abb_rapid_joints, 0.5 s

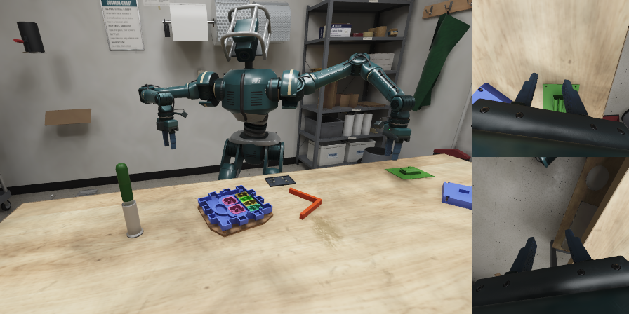R joints 79 73 -81 128 -93 91 -98, 349 -291 140, 0 0 -100, 48 88 0, 52. L joints 45 121 -79 96 112 -60 75, 177 645 114, 1 0 -100, -97 -24 -1, 44. Torso joints 345. Base. Camera 1245 329 466, -89 -30 -35, -31 95 -2
T_ROB_R: MoveAbsJ [79.4,73.4,-80.9,127.5,-93.1,91.0,-97.5], vmax, fine, tool0;
T_ROB_R: g_MoveTo 51.6;
T_ROB_L: MoveAbsJ [44.5,121.0,-78.8,96.4,111.8,-59.8,75.2], vmax, fine, tool0;
T_ROB_L: g_MoveTo 43.5;
Set_torso [345.3];
Set_base [0.0,0.0,0.0];

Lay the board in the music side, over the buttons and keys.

T_ROB_L: MoveAbsJ [48.7,117.2,-88.6,73.9,120.4,-62.5,62.2], vmax, fine, tool0;
Set_base [0.1,-0.1,0.0];
